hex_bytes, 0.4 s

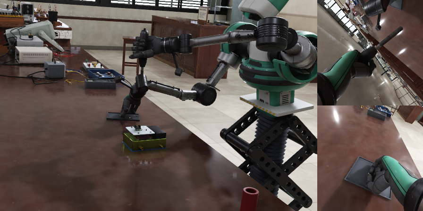R -129 540 1754, -32 94 -8, -8 6 100, 1, tips 18 35 106, 18 59 108, 7 43 74, -10 40 66, -21 39 60. L -101 206 1513, -95 11 -29, 27 -15 -95, 0, tips 35 -64 103, 20 -39 66, 5 -38 66, -10 -34 62, -22 -32 59. Base. Camera 540, 2 26 97, 100 -8 0

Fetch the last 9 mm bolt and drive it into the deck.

7F680980E800800800FFF8018157ED8087DB7E58018007C98008007CA8038007DA800800800800800800FFF8008008007F67FB811800800800812801800800800800800800800
